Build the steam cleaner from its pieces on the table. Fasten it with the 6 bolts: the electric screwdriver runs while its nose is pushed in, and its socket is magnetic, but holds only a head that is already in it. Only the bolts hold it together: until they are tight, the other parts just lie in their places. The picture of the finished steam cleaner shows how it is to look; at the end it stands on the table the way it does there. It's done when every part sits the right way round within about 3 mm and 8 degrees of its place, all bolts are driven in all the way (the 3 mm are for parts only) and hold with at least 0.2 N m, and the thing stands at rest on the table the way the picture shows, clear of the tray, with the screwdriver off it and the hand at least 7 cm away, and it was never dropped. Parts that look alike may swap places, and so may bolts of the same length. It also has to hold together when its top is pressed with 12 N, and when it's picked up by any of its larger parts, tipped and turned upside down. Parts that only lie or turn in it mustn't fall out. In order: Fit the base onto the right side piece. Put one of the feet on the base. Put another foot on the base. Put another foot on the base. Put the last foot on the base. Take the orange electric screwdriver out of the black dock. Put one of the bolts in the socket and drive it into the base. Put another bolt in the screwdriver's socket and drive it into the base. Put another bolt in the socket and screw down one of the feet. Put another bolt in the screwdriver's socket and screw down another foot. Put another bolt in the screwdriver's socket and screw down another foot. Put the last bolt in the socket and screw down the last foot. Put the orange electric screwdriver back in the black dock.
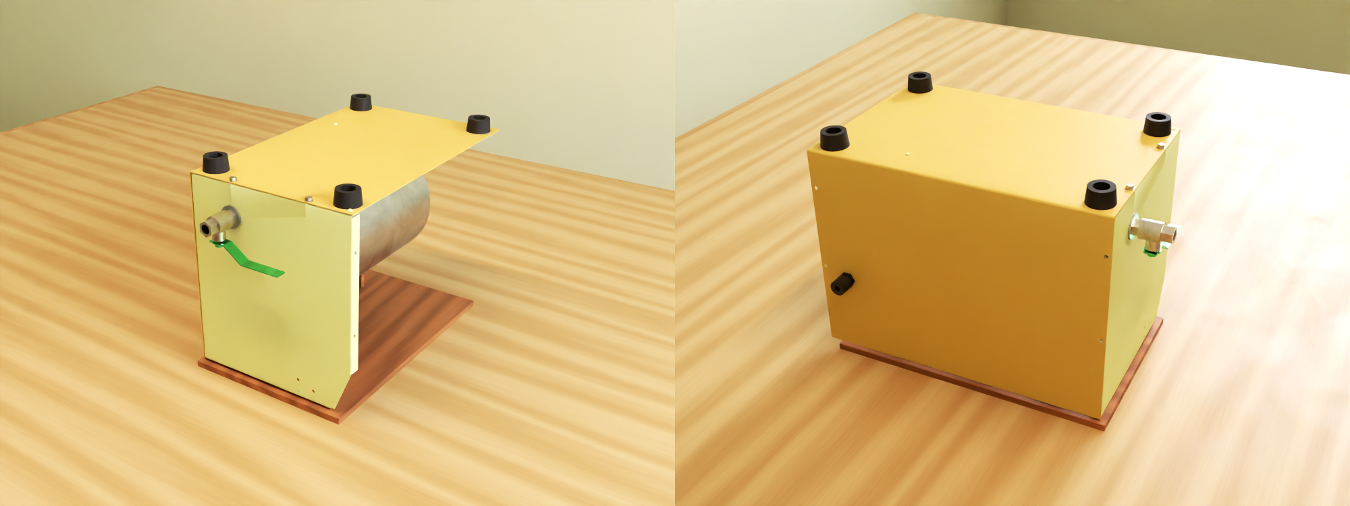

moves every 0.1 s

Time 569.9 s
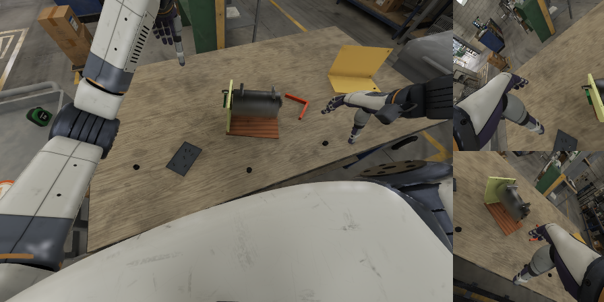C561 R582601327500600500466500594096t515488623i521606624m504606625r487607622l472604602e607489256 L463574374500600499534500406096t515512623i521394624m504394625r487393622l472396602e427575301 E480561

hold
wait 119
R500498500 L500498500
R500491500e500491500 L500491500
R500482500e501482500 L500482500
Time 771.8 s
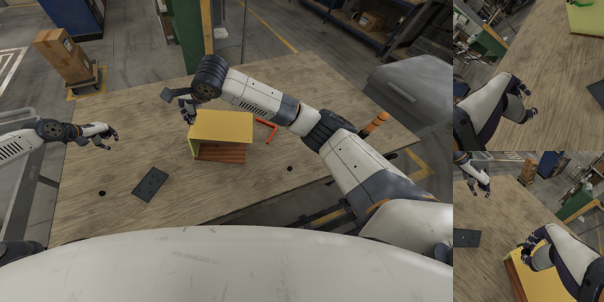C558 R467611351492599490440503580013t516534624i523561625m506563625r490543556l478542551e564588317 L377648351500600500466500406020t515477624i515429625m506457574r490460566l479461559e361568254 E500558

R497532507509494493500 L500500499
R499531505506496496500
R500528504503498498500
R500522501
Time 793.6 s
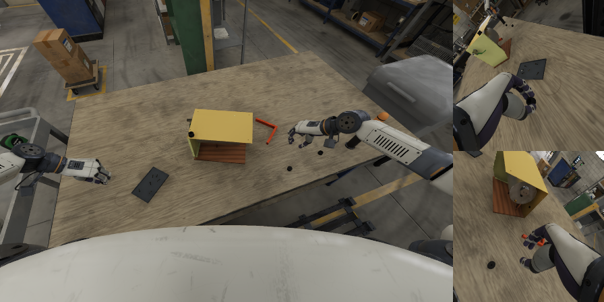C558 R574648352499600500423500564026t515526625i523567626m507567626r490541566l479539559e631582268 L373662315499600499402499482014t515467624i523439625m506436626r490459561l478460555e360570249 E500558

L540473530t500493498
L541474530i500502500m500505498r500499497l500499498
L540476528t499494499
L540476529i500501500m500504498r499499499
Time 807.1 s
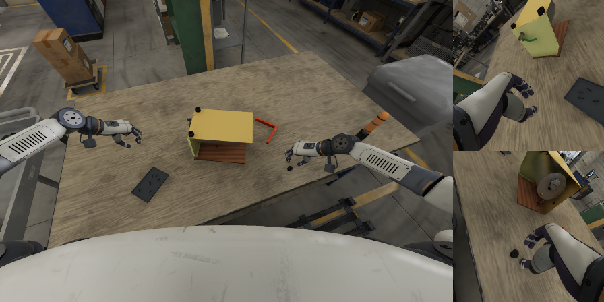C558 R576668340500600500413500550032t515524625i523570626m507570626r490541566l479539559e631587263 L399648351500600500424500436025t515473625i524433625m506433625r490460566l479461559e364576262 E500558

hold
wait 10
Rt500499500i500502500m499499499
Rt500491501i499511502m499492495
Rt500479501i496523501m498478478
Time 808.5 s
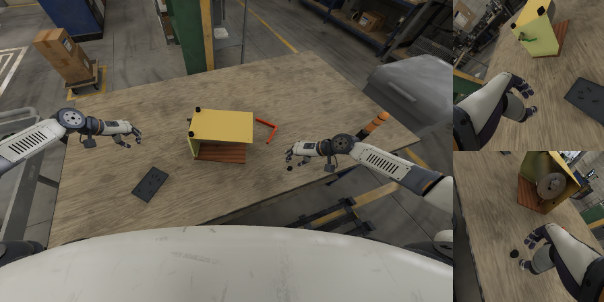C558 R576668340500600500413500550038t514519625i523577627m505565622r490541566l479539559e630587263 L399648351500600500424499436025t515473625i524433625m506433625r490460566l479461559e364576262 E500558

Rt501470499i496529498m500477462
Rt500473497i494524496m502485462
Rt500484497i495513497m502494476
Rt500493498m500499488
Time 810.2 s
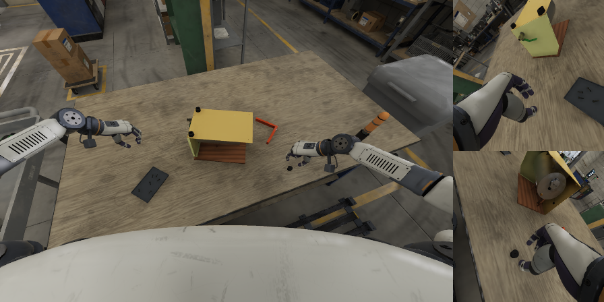C558 R576668340500600500413500550025t515520625i515575626m506543574r490541566l479539559e630587263 L399648351500600500424499436025t515473625i524433625m506433625r490460566l479461559e364576262 E500558

Rt502525493i503475493m500500497r500500497l500500497
Rt504538487i505463486m500500497
Rt503531488i504471488m500500497r500500497l501500497
Rt498482505i497519506m500500502r500500502l500500502
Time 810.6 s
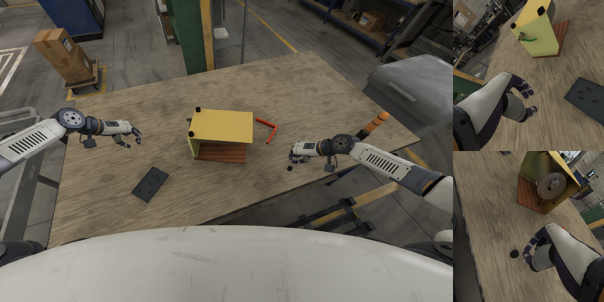C558 R576668340500600500413500550000t516542619i518551619m506543571r490540563l479539556e630587263 L399648351500600500424499436025t515473625i524433625m506433625r490460566l479461559e364576262 E500558

Rm500500502r500500502l500500502
hold
Rm500500502r500500502l500500502
hold
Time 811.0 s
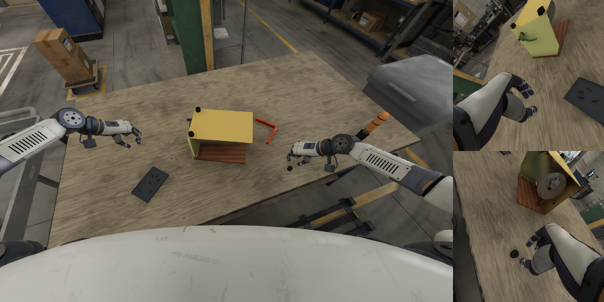C558 R576668340500600500413500550018t515524624i515570625m507543574r490540565l479539559e630587263 L399648351500600500424499436025t515473625i524433625m506433625r490460566l479461559e364576262 E500558

hold
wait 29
R500501500
R499508497e498500501
R498517494
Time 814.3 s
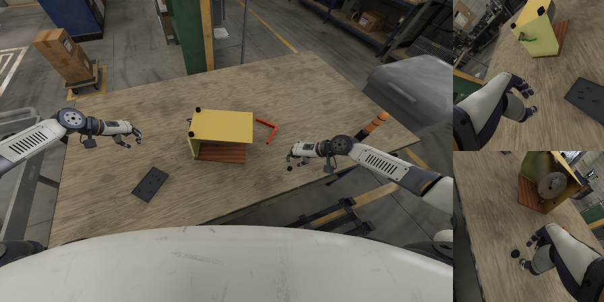C558 R576671340500600500413500550019t515523624i515570625m507543575r490540566l479539560e630588264 L399649351500600500424499436025t515473625i524433625m506433625r490460566l479461559e364576262 E500558

R497523493
R498524495
R499518499
R500513500
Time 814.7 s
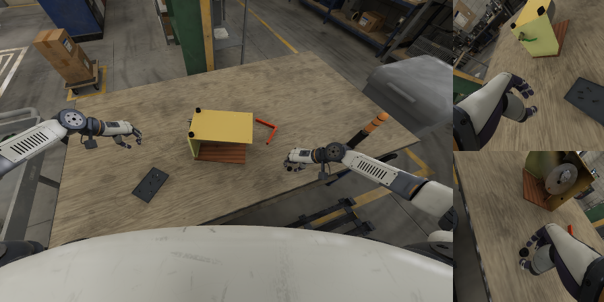C558 R576679338500600500413500550019t515523624i515570625m507543575r490540566l479539560e628592264 L399649351500600500424499436025t515473625i524433625m506433625r490460566l479461559e365576262 E500558

R499507501
hold
hold
Rt500505500i500496500
Ri500495500
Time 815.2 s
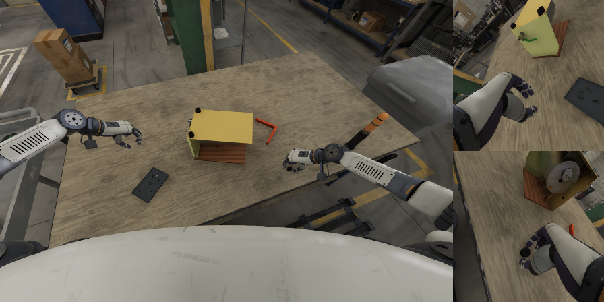C558 R575681338500600500413500550018t515524624i515570625m507543574r490540566l479539560e627593264 L399649351500600500424499436025t515473625i524433625m506433625r490460566l479461559e365576262 E500558

Rt500505500i500495500
Rt500504500i500495500
Rt500504500i500496500
Rt500504499i500495499
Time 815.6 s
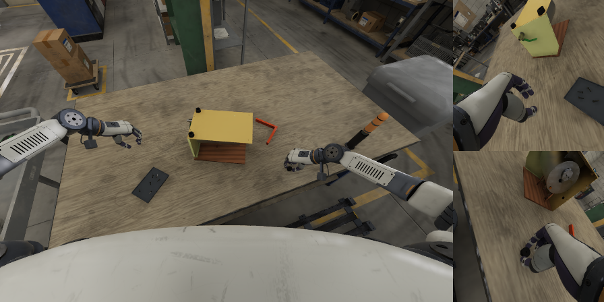C558 R575681338500600500413500550010t515529624i515564626m507543575r490540566l479539560e627593264 L399649351500600500424499436025t515473625i524433625m506433625r490460566l479461559e365576262 E500558

Rt502517495i503482494m500500497r500500498l500500498
Rt503528489i505472488r500500497
Rt503526490i505474489m500500497l501500497
Rm500500497r500500497
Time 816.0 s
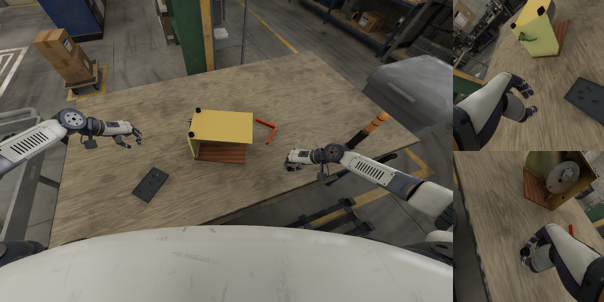C558 R575681338500600500413500550007t515531624i517562625m507543572r490540564l479539558e627593264 L399649351500600500424499436025t515473625i524433625m506433625r490460566l479461559e365576262 E500558

Rt503523492i504477491m500500497r500500497l501501497
Rt503521493i504479492m500500497r500500497
Rt502519494i502481493m500500497r500500497l500500498
Rt503517495i499483494m500500497r500500497l500500498
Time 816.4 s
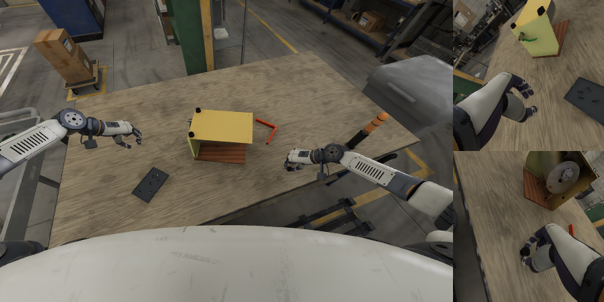C558 R575681338500600500413500550007t514531624i517562625m507543568r490540560l479540555e627593264 L399649351500600500424499436025t515473625i524433625m506433625r490460566l479461559e365576262 E500558

Rt503515495i501484494m500500497l500500498
Ri502486496m500500497r500501498l500501498
Rt502514496i502487496l500501498
Ri502486496m500501498r499501498
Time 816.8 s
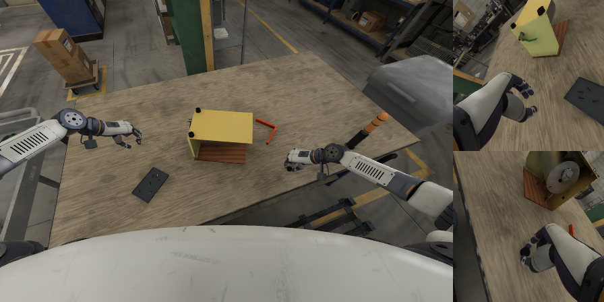C558 R575681338500600500413500550007t516531624i515563625m507543564r490541558l479541552e627593264 L399649351500600500424499436025t515473625i524433625m506433625r490460566l479461559e365576262 E500558

Ri502485495r499501499l500501499
Rt501514496m500501499
Ri502486495r500502499
Rt501514496
hold
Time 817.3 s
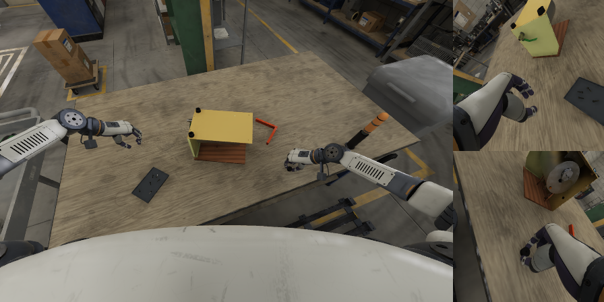C558 R575681338500600500413500550008t515530624i515562625m507545563r490543556l478542551e627593264 L399649351500600500424499436025t515473625i524433625m506433625r490460566l479461559e365576262 E500558

Rt501515495i502485495
R500499500t501517495i503484495 L501500500t500501500i500499501
R500491499i503483494 L506496500499498499500
R500479499500499501500 L513491500498496497500i500499500m500499500
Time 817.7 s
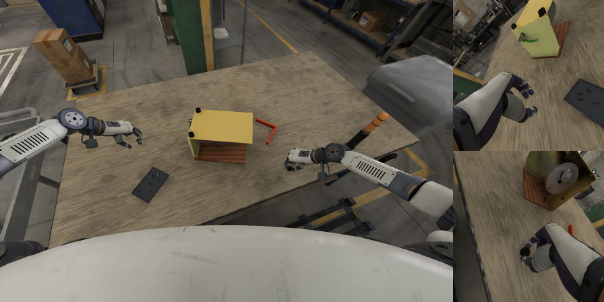C558 R575678338500600500413500550008t515531624i516562625m507545563r490543556l478542551e628593264 L401648351501600499425500434026t515474625i524432626m506433625r490460566l479461559e365576262 E500558

R498466500500500505500 L522485499496494495500
R496459501500500510500t502516495i503484495 L528481497494492494500t500501500i500499500
R494461501500500515500 L534478497494490493500i500499500m500499500
R493465501500500518500i502484495 L537476497493489492500t500501500i500499500
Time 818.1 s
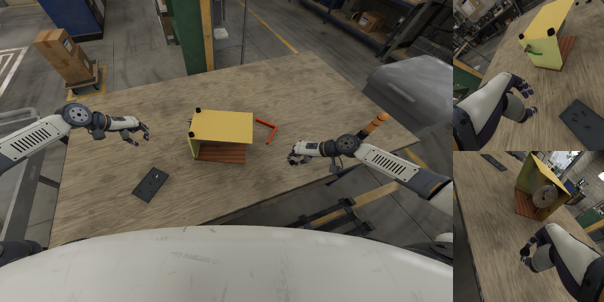C558 R573663339485599500414487550008t515531624i517562625m507545563r490543556l478542551e631587261 L413641350510599492433501426028t515475625i524432625m506432625r490460566l479461559e364575263 E500558

R492471501499500519500i501485495 L539477497493489491500
R491473502499500519500t502514496e501501496 L539478497493489491500t500501500i500499500m500499500
R490474502500500519500i502486495 L539480497493489491500
R491473502500500519500 L539479497493489491500t500501500i500499500m500499500
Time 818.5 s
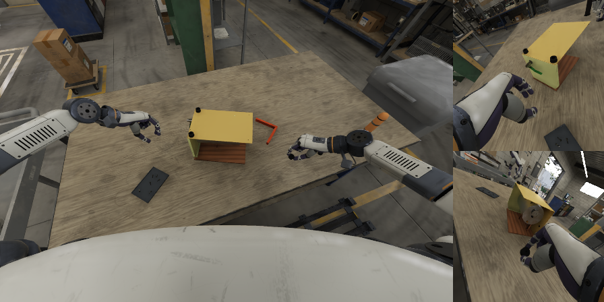C558 R568651339460592500420466550008t515531624i515562625m507545563r490543556l478542551e632587258 L429631349523596485445500416030t515475625i524431625m506431625r490460566l479461559e365574264 E500558

R491474501500500519500t501513496i502487496 L541479497493489491500
R491475501500500519500t501515496i502486496 L541480497493489491500t500501500i500499500m500499500
R491477500500500519500t501516495i502485495 L540481498493489491500
R491477501500500519500t501515495e493517496 L540482498492488491500t500501500i500499500m500499500
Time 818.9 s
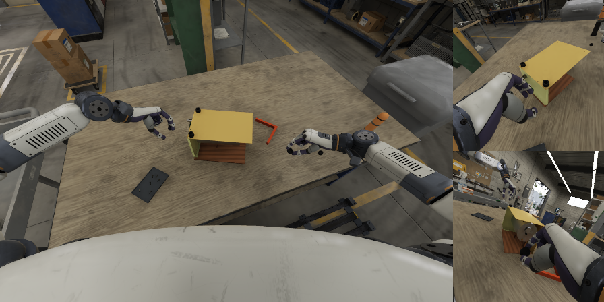C558 R564641339438578500432446550008t515531624i515563625m507545563r490543556l478542551e631590256 L445623348537591481459498409032t515476625i524430625m506430625r490460566l479461559e366576269 E500558

R491477502500500519500t501514496i502485495e490522495 L541482498492488491500e507503516
R491478502500500519500t501513496i502486495e487526495 L541483498493489491500t500502500i500499500m500499500
R491479502499499519500e484527496 L540483497493489492500
R491481501499499519500e482528496 L539485496493489492500i500499500m500499500
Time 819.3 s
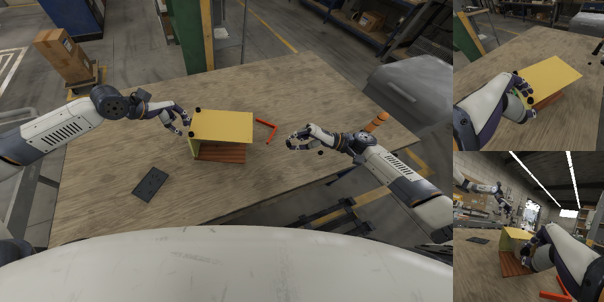C558 R560631340420560499448431550008t515531624i515562625m507545563r490543556l478542551e626600254 L462616346551584479473493404034t514478624i524429625m506429626r490460566l479461559e370577275 E500558

R491481501500500519500t502516495i503484495e480528496 L539485496493489491500
R490481501500500519500t502518494i503483494e478528495 L539486495492488491500m500499500
R490481501500500519500e476528497 L539486496492488491500
R489483501500500519500e474529497 L540487497493488491500
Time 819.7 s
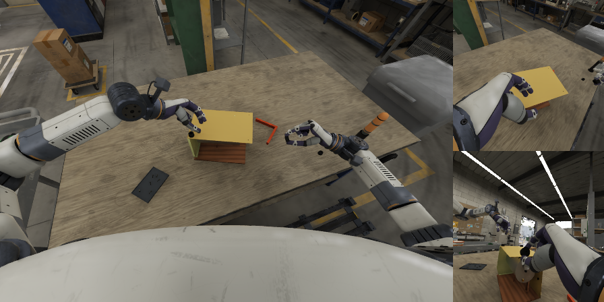C558 R556623340407537499467419549008t515531624i516562625m507545563r490543556l478542551e618611253 L478610345564575480487485402035t514478624i524428625m506428626r490460566l479461559e375581282 E500558

R489484501500500519500e471529497 L540488497493489491500
R489485501500500518500e468528498 L540488496493489491500
R488485502500500518500e466527499 L540489496493489491500
R488486502500500519500e464526501 L540491495493489492500
